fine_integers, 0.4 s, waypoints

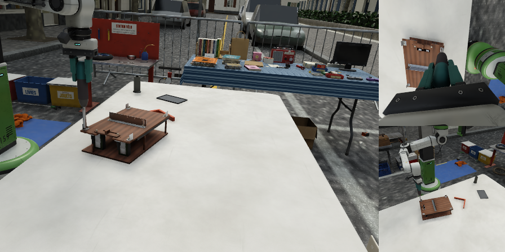R 600 -387 1023, -1 0 -100, -99 -11 1, 32. Base. Camera 1051 -1332 1266, -9 93 -36, 99 13 7
59957,-38697,102305,23349,-20983,-88,3240,0,0,0

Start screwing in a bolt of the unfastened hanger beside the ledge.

59813,-38772,102692,18135,-25605,-21,0,0,0,0
